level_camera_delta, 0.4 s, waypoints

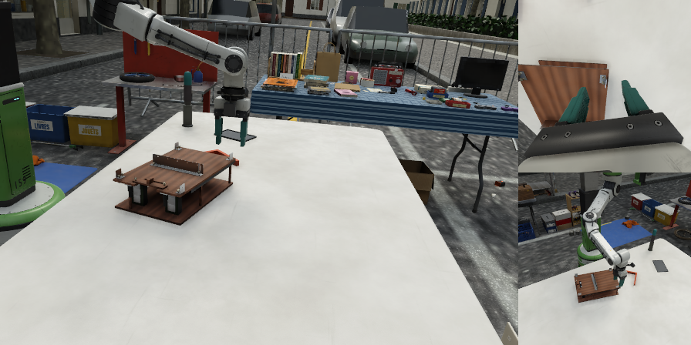R -57 368 1183, 0 100 -6, 99 -1 -13, 60. Base. Camera 1266, 2 36 93, 100 -7 0

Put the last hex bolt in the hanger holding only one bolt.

R503499497507530500500 B500500500
